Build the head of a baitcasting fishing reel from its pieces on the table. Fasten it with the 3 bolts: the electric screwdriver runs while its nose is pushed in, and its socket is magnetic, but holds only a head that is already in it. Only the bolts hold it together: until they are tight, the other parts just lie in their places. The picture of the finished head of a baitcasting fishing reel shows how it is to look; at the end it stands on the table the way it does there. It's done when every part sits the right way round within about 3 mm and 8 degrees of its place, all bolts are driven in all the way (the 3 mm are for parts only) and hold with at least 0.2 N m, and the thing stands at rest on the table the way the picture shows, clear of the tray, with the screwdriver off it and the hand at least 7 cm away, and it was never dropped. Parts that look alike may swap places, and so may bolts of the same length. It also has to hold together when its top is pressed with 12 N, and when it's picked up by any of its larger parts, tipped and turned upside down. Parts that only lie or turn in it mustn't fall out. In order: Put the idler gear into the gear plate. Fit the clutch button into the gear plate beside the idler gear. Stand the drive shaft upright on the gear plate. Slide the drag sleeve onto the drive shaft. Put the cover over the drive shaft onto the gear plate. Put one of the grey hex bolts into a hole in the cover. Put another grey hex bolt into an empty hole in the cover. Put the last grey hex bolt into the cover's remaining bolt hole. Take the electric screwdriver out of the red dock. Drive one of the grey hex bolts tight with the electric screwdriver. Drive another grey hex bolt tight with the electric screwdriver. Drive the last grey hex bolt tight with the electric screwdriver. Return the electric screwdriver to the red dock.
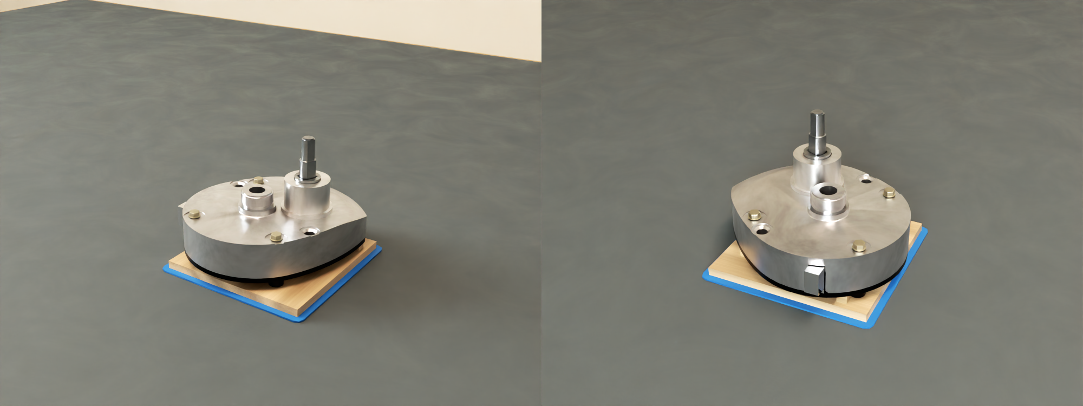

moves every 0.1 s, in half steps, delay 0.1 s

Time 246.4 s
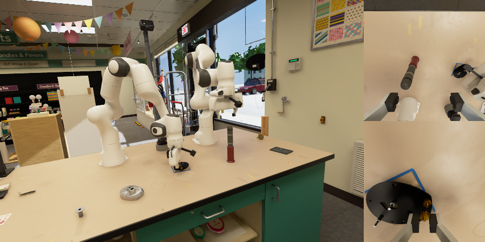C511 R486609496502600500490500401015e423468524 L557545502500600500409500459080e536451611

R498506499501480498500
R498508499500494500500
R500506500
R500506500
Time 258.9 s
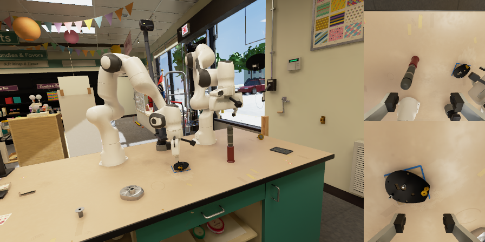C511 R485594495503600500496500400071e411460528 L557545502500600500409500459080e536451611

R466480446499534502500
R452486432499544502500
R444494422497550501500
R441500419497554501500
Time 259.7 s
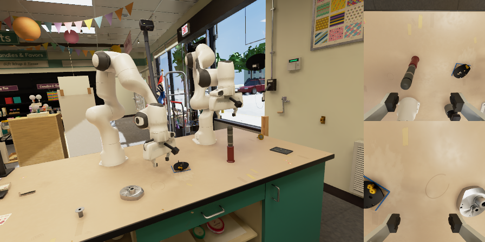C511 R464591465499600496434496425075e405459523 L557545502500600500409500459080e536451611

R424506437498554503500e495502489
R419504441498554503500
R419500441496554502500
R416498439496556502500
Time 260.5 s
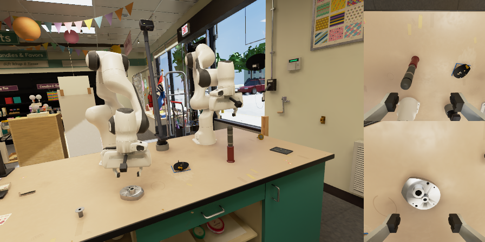C511 R429591440493600495400493499075e400459517 L557545502500600500409500459080e536451611

R405500463498556503500
R406502468496554502500
R405504473496554502500
R402506480498554503500
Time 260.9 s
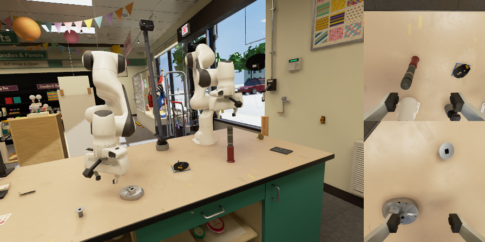C511 R411591433491599497406492535075e398459514 L557545502500600500409500459080e536451611

R400504488499554502500
R399502493497554501500e492502490
R398504494496556502500
R400506495498554503500
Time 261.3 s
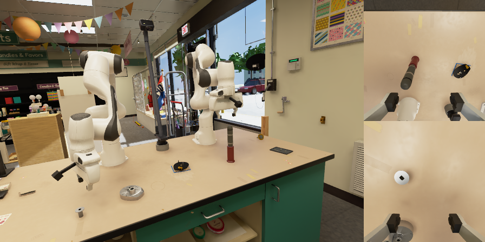C511 R390592429489599499428492569075e396460511 L557545502500600500409500459080e536451611

R399504500498554503500
R403502505496554502500
R404504510496556502500
R405504516498556503500
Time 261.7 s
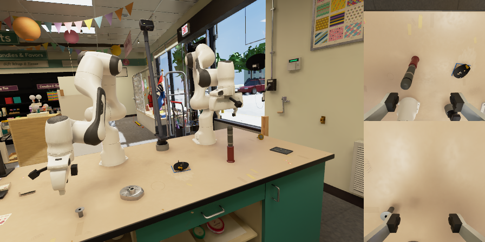C511 R366593429488599503468494594075e393462507 L557545502500600500409500459080e536451611

R406502519499554502500
R407502524497554501500
R404502532496554502500
R405500535498554503500
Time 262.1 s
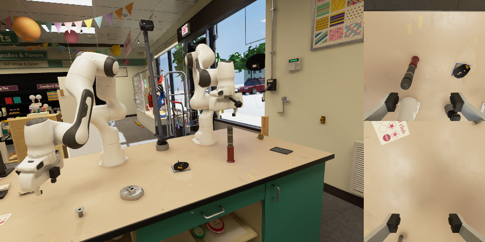C511 R348594433489599506504495600075e391462504 L557545502500600500409500459080e536451611

R403498534499556502500
R406498536497554501500
R409500543496554502500
R414504549498554503500
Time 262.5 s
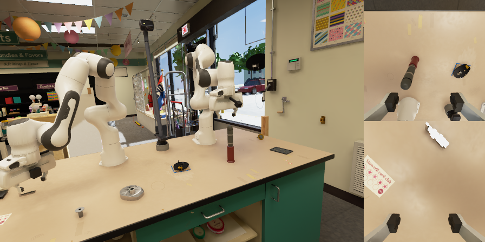C511 R325594441491599508548497587075e386464500 L557545502500600500409500459080e536451611

R419504552499554502500
R426504549499550502500
R435502543499544502500
R450500532499532502500
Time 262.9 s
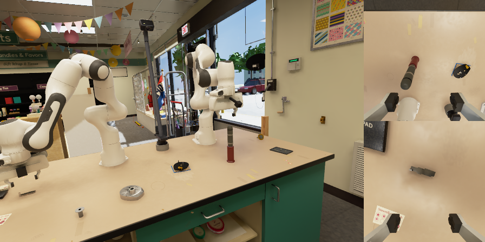C511 R308594452493599510578499562075e382467496 L557545502500600500409500459080e536451611

R467500521499520502500
R482500512499510502500
hold
R499500502500500500500
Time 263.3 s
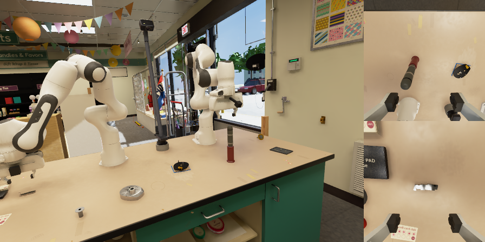C511 R302594456494599510586500551075e380467495 L557545502500600500409500459080e536451611

hold
R500500500
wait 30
R500508500500502500500
R499518502500504500500
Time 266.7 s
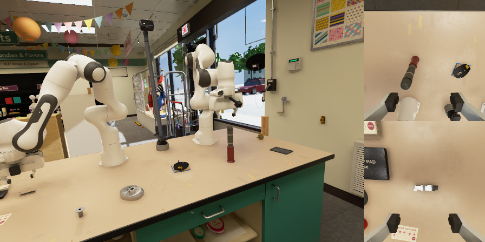C511 R302595456494599510586500550075e380468495 L557545502500600500409500459080e536451611

R500532507500508500500
R501542510500510500500
R501548510500512500500
R500546507500512500500
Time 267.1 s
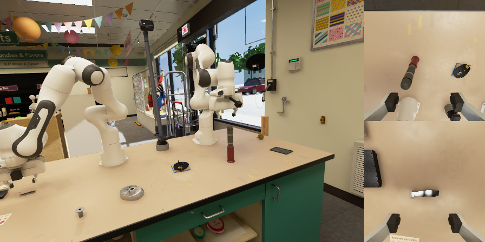C511 R302602457495599511589500545075e379471491 L557545502500600500409500459080e536451611

R499536504500510500500
R499526504
R499512502498502499500
R500504500
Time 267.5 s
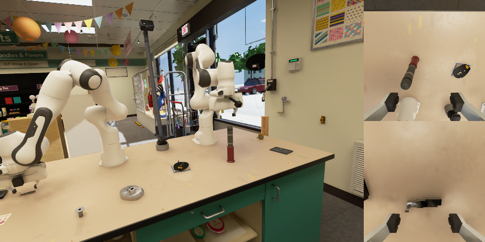C511 R301609459496599512592499540075e377476486 L557545502500600500409500459080e536451611

hold
hold
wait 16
R500506500
R498512499
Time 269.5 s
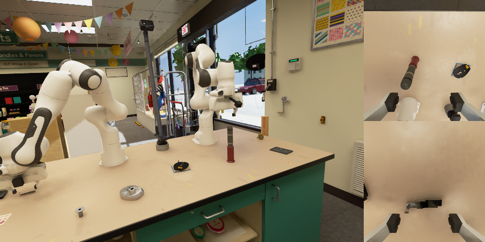C511 R302609458496599511592500540075e377476485 L557545502500600500409500459080e536451611

R498518499
R497522501
R499520502
R501514503
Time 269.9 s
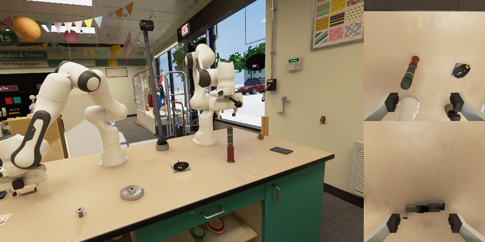C511 R301613458496599511592500540075e375478483 L557545502500600500409500459080e536451611

R499506502
R499504502
hold
hold
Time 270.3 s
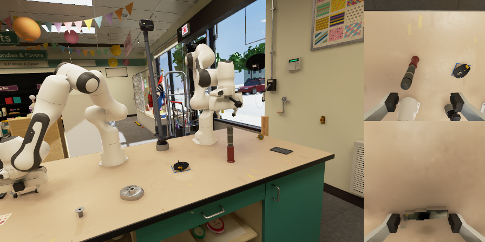C511 R301615459496599511592500540075e375480482 L557545502500600500409500459080e536451611

R500500500500500500460
R500500500500500500460
R500500500500500500460
R500500500500500500490
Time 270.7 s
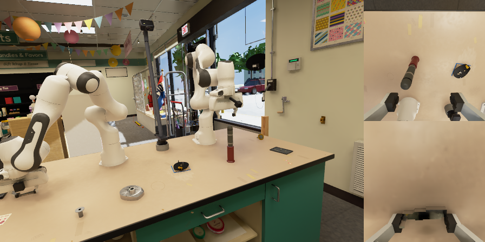C511 R301615459496599511592500540062e375480482 L557545502500600500409500459080e536451611

R500500500500500500490
R500500500500500500490
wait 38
R500496500 L498498499497502501460
R499486502 L495496497496508499460
R502470501 L487490494490518501460
R507452497498498499500 L478484493484526502460
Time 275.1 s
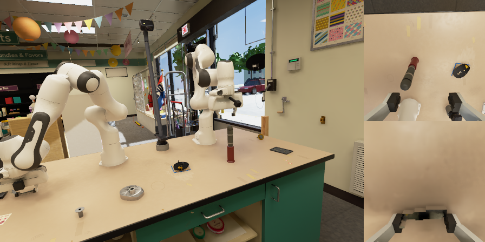C511 R301613459496599511592500540061e375479483 L556544501500600498407499463068e535451612

R515444488495492497500 L471474490479536503460
R526444476490484493500 L466468487474544502473
R543454464483474489500 L461466486472548503500
R561468452475464483500 L458468487470550502500
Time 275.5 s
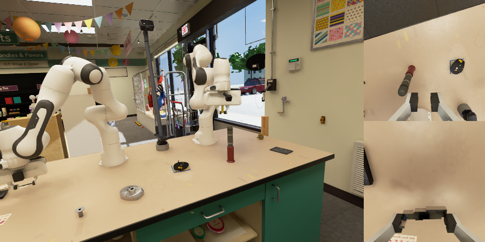C511 R305602455499600505588499548061e377470492 L550538498495598482401494492019e533451618

R572482447469458482500 L457476486470550502500
R576488447467456481500 L457482486471548504500
R578488449468456479500 L457486486471548504500
R578486449468454476500 L458490484469550503500
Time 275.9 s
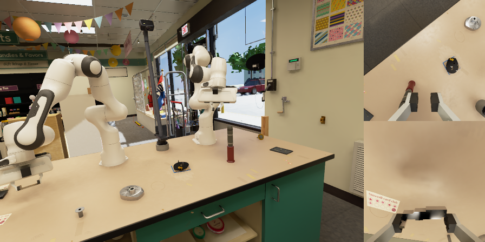C511 R323597443516597483565503576061e372462503 L540533495481591463407495535019e535451624

R579486450467454478500 L460494485472550503500
R586488451467454478500 L460496488472548503500
R591488457467454478500 L460496488471548504500
R592486463468454476500 L459498489471550504500
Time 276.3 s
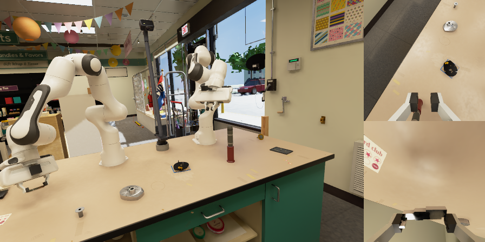C511 R341595433539587470537515592061e370461505 L531532492464581455426505567019e540451623

R592484467468456476500 L459504489471550504500
R597486471468454476500 L459512489471550504500
R598488476467454478500 L460526488472550503500
R597486481467454478500 L457538488472550503500
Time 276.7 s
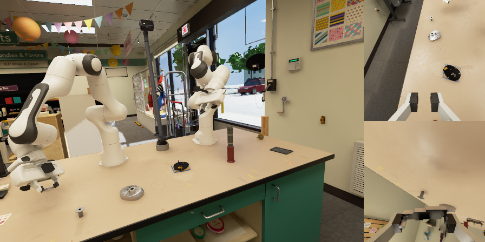C511 R359592427560573468512532594061e371462504 L523534490447572455451518585019e543450620

R597486485468454476500 L459550489472548503500
R593488490470454477500 L462564489473546504500
R595488494470454477500 L462576489475544505500
R599488496470454477500 L465586491475542505500
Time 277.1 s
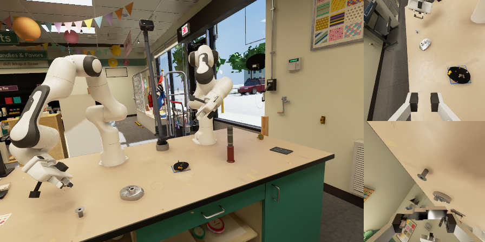C511 R382588425582553478485556581061e372464499 L513548487430561464487539591019e542452602

R602486499468454476500 L467588492478538504500
R603484501467454478500 L467586492482532502500
R600482505468454479500 L467572492487526501500
R596484511470452477500 L468556491492516502500
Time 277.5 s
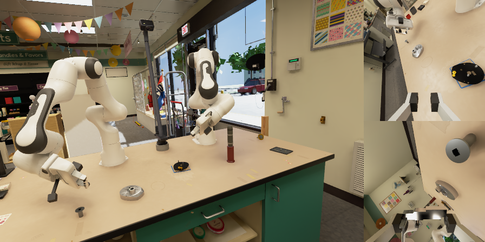C511 R404585425593537497471577557061e374468494 L506565485421556474508552585019e539457585

R592486521470452477500 L471538493496508502500
R595488527468454479500e527520477 L478522497
R597486531468454479500 L487510498500500500500
R596484533470454480500
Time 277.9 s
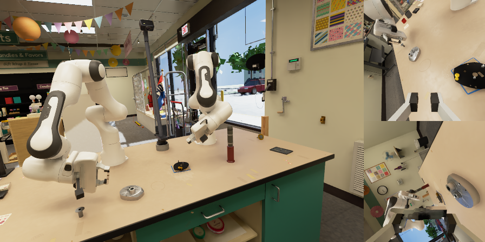C511 R422582429595525520470591529061e378471490 L501570483419554476511553584019e537460580

R593488538470454480500
R595490542468454479500
R591494547468454479500
R589492547470454480500
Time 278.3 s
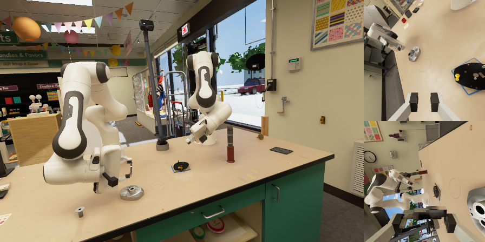C511 R444579439585519549482598493061e386475487 L501571483420554476511553584019e537460580

R586490551470454480500
R584490554469454482500
R581490559469454482500
R576492563469456482500
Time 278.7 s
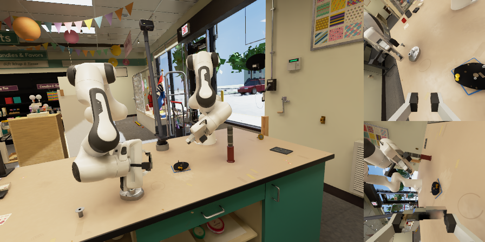C511 R462577451567522571503595468061e394477487 L501571483420554476511553584019e537460580

R573492568468456479500
R569490573467454481500
R567490576467454481500
R565492575467454481500
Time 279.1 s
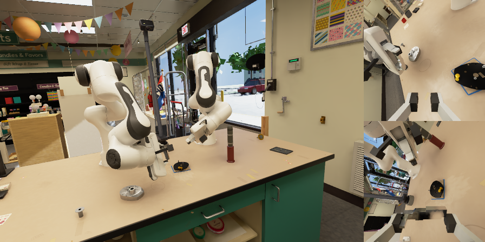C511 R475576465547530583528584454061e400476490 L501571483420554476511553584019e537460580

R559494571471458483500
R550494565474462485500
R539494550479472488500
R528494533487482491500
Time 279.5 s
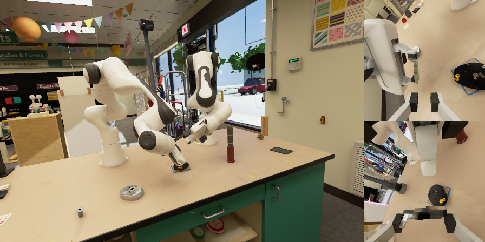C511 R487575480526543586553568450061e406474496 L501571483420554476511553584019e537460580

R515496517493490496500
hold
hold
hold
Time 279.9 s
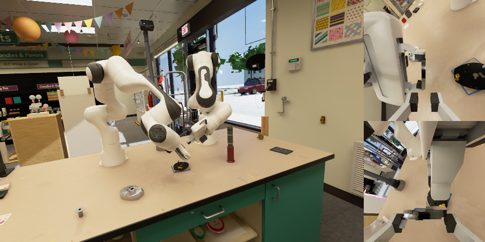C511 R490574483522546586558565450061e408473498 L501571483420554476511553584019e537460580

hold
hold
hold
R500500500498500499500
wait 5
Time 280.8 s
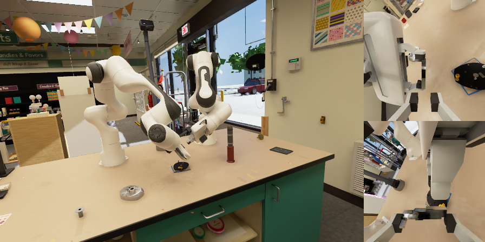C511 R490574483522547585558564450061e408472499 L501571483420554476511553584019e537460580

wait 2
L498502499
L494506498498500499500
L486510496499500497500
L480514494
L478514493
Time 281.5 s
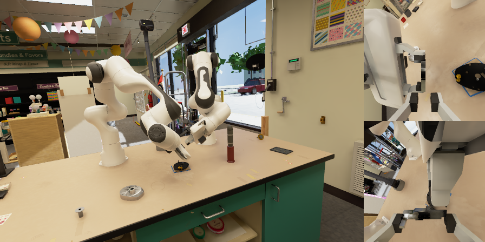C511 R490574483522547585558564450061e408472499 L498573482420555476512553584019e536461578

L480512494
L484508494
L489506498
L495502497
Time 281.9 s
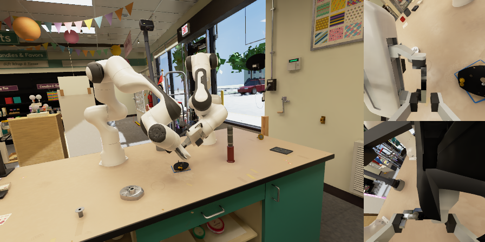C511 R490574483522547585558564450061e408472499 L495575481420555476512553584019e535462576

L498500499
hold
L500500500498500499481
hold
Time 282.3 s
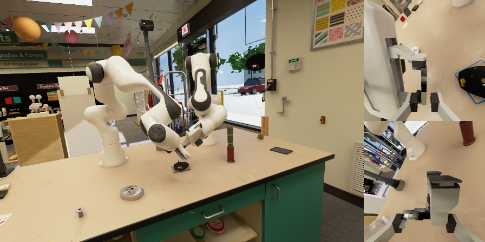C511 R490574483522547585558564450061e408472499 L495575481420555476512554584015e534462576

L500500500500500500500
hold
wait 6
R500500500500500500514
hold
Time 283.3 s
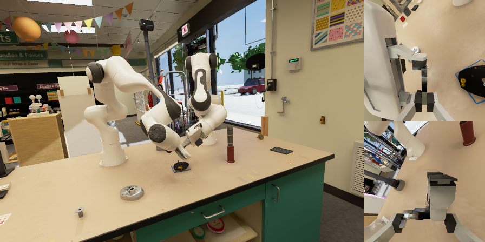C511 R490574483522547585558564450061e408472499 L495575481420555476512554583007e534462576

hold
hold
R499498497
R498492489
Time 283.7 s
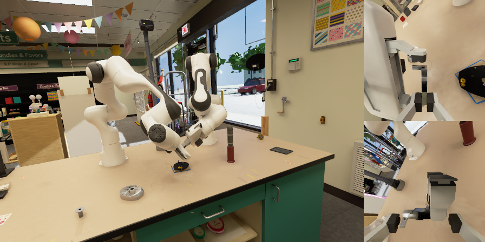C511 R490574483522547586558564450075e408472499 L495575481420556476512554584007e534462576

R494486477
R490480464
R489478459
R491480463
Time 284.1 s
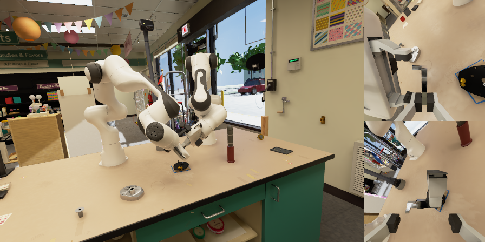C511 R488571477522547585558564450075e407473498 L495575481420556476512554584007e534462576

R495488475
R497496486
hold
R500500500
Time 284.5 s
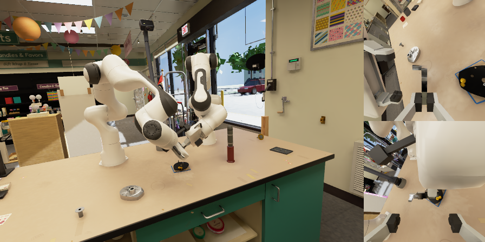C511 R487568472522547585558564450075e407474496 L495575481420556476512554584007e534462576

hold
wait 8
L499498502
L500492507502496497500
L500482514507492490500
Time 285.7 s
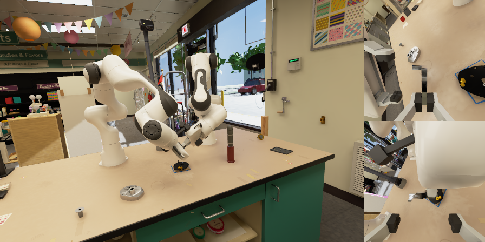C511 R487568473522547586558564450075e407474496 L495574482421556475511553584007e534462577

L501470524512488482500
L501462534518482473500
L501460542521478468500
L500462546523476465500
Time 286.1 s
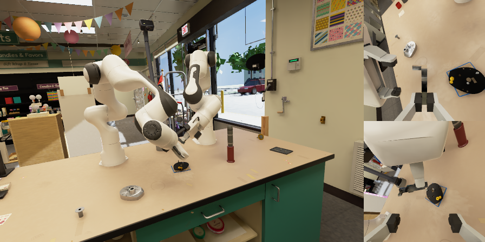C511 R487568472522547586558564450075e407474496 L495567489435572474508540591007e534456589

L500472546523476465500
L501484542522476467500
L501500542522476467500
L502516544522476467500
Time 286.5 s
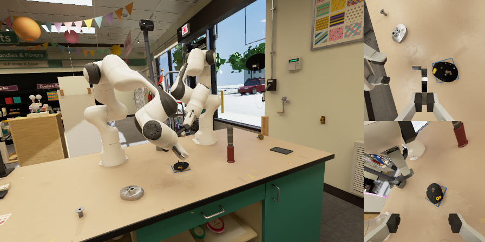C511 R487568473522547586558564450075e407474496 L496564498459589479498522598007e535452600

L502532547522476467500
L503554545522476467500
L507576543520480470500
L506592538517482475500
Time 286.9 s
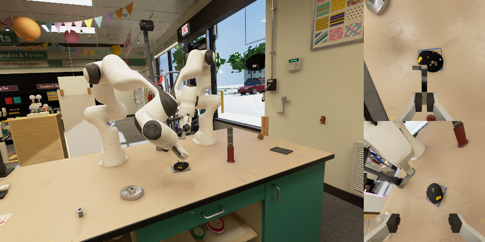C511 R487568473522547585558564450075e407474496 L497574508485598490484508598007e534453598

L504598529514484478500
L502596523511488483500
L501588517508492488500
L501572513504496493500
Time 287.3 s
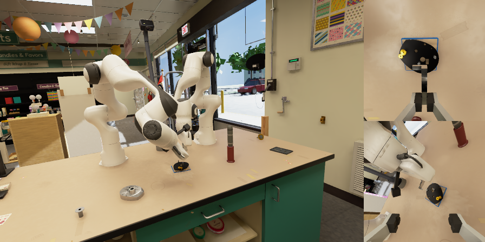C511 R487568473522547585558564450075e407474496 L497592513498600497476502597007e530457588

L500556507502498497500
L499536502
L499522502
L500508500
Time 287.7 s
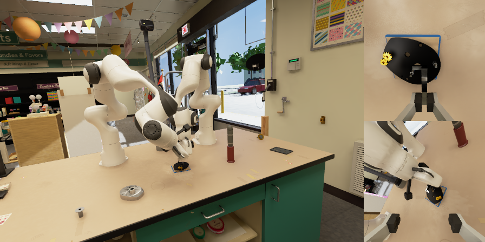C511 R487568473522547585558564450075e407474496 L497603514500600499475501597007e526462578

hold
L500500500
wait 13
L500504500
L501508498
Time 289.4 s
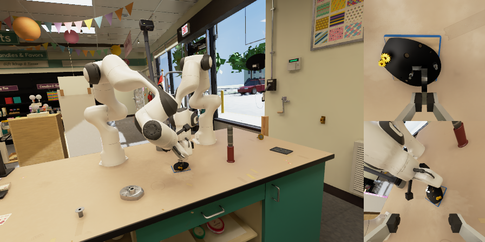C511 R487568473522547585558564450075e407474496 L497604514500600499475501597007e525463577

L501516498502500501500
L501520496
L501518498
L500510500
